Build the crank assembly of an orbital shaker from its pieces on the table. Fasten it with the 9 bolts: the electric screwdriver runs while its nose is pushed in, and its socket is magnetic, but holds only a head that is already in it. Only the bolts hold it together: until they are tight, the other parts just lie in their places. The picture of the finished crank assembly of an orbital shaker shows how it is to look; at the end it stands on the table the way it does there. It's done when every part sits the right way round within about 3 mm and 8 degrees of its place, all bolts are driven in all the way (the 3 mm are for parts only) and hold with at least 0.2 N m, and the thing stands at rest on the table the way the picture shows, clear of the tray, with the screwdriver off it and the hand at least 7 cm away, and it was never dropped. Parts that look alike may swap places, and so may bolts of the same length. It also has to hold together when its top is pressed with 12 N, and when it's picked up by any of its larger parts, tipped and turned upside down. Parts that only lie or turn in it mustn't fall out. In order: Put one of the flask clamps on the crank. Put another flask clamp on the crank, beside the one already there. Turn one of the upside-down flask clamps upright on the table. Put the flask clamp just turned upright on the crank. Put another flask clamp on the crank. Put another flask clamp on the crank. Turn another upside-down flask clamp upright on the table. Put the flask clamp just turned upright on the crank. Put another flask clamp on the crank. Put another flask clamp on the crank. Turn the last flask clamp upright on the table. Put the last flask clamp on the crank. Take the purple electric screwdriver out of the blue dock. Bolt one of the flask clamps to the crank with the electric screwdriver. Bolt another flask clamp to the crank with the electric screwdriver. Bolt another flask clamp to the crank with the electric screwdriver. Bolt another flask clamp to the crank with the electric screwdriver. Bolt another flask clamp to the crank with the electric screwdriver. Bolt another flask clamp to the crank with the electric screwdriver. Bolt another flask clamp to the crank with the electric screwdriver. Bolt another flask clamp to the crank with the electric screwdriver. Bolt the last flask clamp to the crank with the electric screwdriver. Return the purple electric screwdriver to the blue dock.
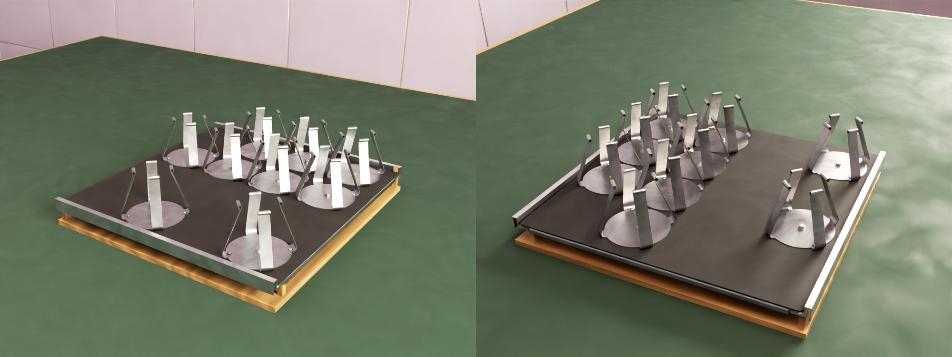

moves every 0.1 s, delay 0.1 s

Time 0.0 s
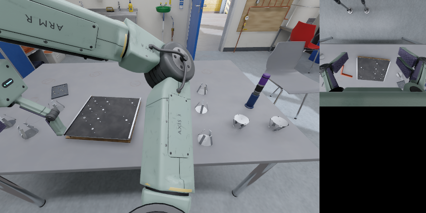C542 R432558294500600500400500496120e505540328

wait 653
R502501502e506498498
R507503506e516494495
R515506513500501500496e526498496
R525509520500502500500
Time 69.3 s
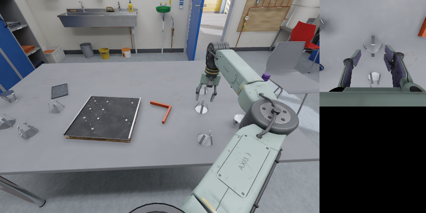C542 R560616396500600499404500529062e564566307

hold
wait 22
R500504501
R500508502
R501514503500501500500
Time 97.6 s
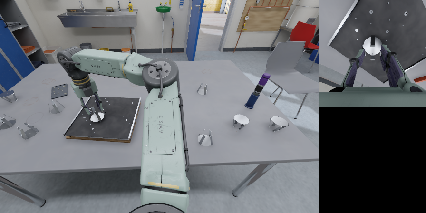C542 R421614374500600500577500564042e501551333

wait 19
R501502500
R501505500500501501500
R501505500
R500504500500500500500
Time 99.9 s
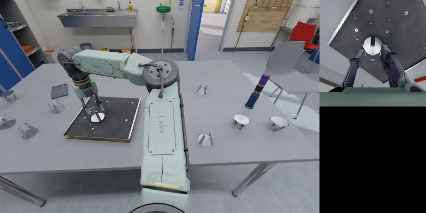C542 R421615374500600500577500564042e502552333

R500503499
R499503499
R500502500
R500502500
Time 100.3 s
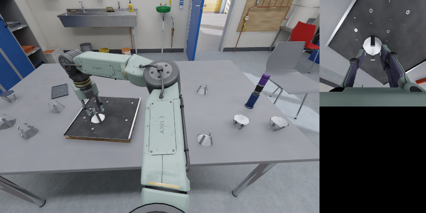C542 R421616373500600500577500564042e502552333

hold
hold
hold
hold
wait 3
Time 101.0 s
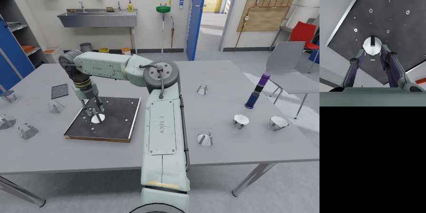C542 R421617374500600500577500564042e502552333

hold
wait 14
R500501500500500500514
hold
R500500500
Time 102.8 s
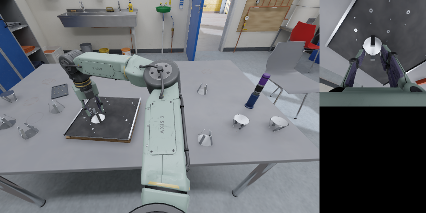C542 R421617373500600500577500564048e502552333

hold
hold
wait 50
R500497500
R500491500
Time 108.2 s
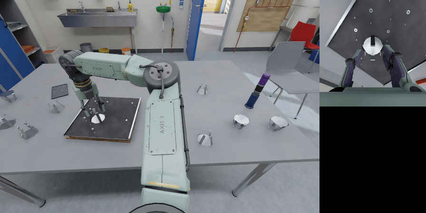C542 R421617373500600500577500564057e502552333

R505481499
R511470498
R524473495e523490495
R540486491e540503496
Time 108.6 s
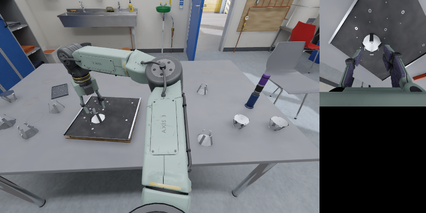C542 R423609373499600501577500564057e504549331

R550498490499501500500
R553502490499501500504
R554501489
R552501488
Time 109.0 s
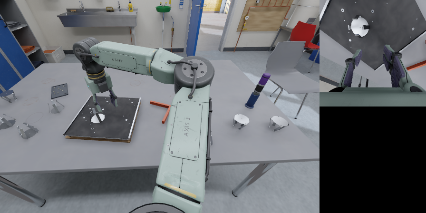C542 R442605369499600501578500563059e524548328

R551502489
R552502489
R552501489
R552501489499501499500e540504473
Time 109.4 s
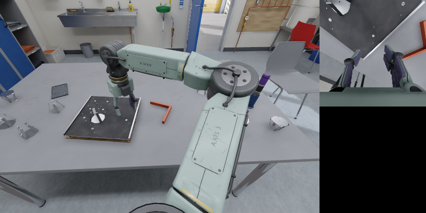C542 R465606364499600501578500563061e544548318

R553500489499501499503
R552500489
R551500490
R552502490500500499496
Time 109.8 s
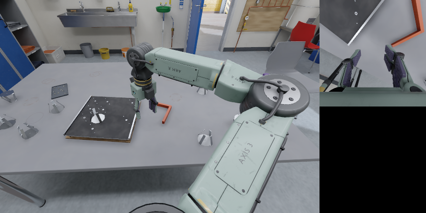C542 R487606359499600500578500562064e560549305

R553502490
R553501489499500500497
R553500489499501500500
R552500489
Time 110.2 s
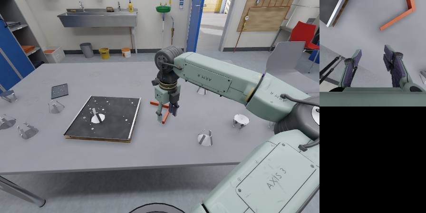C542 R510606354500600500578500562060e573552290

R550501489
R552502488
R551502488500500499504
R551502489
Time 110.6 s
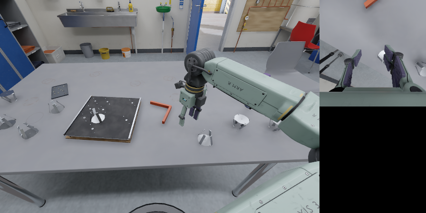C542 R532607349499600500579500562061e581555274

R544508491500501499497
R536517493
R522521496
R510519499
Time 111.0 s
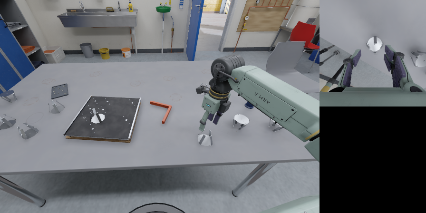C542 R551610345500600500579500561062e585559262

R501512500
hold
hold
hold
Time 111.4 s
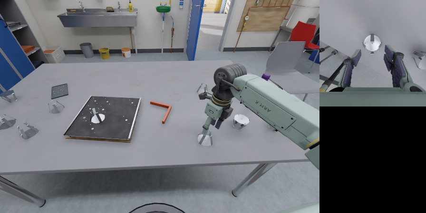C542 R553616345500600500579499561062e586562261

R500500500
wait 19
R500501500
R499505500
R498510500
R499515500
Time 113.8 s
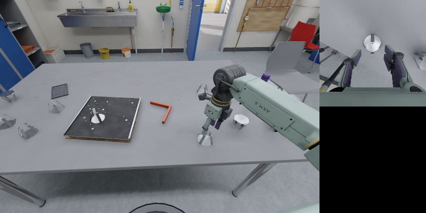C542 R553617345501600500579499561062e586562261

R500515501
R500512501
R499507500
R500504500
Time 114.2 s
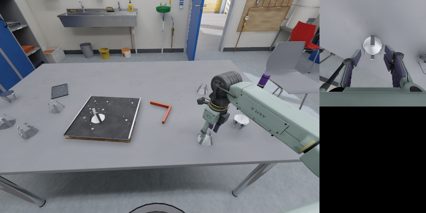C542 R553623345500600500579499561062e586565261

R500503500
hold
hold
R500499500500500500474
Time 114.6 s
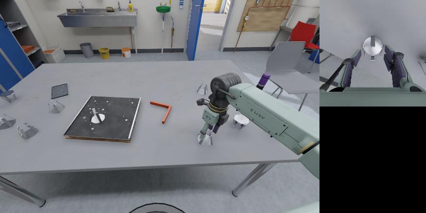C542 R553624345501600500579499561062e587566261

hold
R500500500
hold
hold
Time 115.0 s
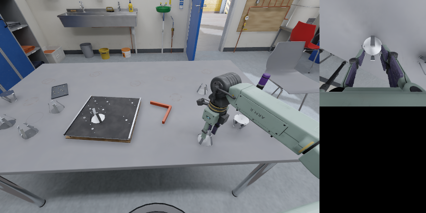C542 R553624345501600500579499561044e587565261

hold
hold
R500500500500499500504
hold
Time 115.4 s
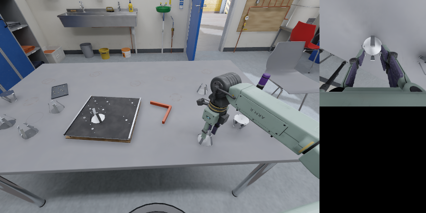C542 R553624345501600500579499561043e587565261

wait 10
R500499499
R500494499
R500484500
R500470500
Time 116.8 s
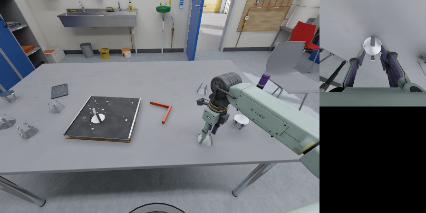C542 R553623345501600500578499562043e586565261

R498459500
R494452501499498500500e495480505
R485455501499495500500
R469469503500490500500
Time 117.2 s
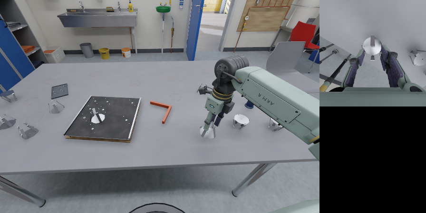C542 R552607345501600500578499563043e585558262

R455483504500485500500
R447494505499482500500
R448499505499482501500
R448500504500481501500
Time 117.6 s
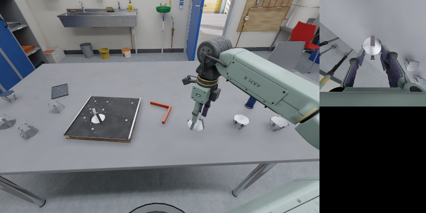C542 R535598346501600500564499577043e581553271

R448500502501481501500
R447501502500482501500
R448501503500482501500
R449501505500482500500
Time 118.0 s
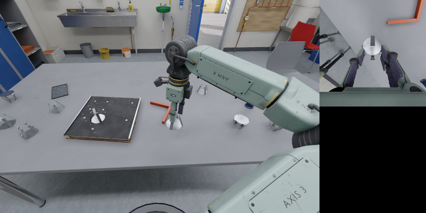C542 R512598348500600500540500591043e575552285

R449500506500482500500
R449500505500482501500
R447500505500482501500
R448499505501482501500
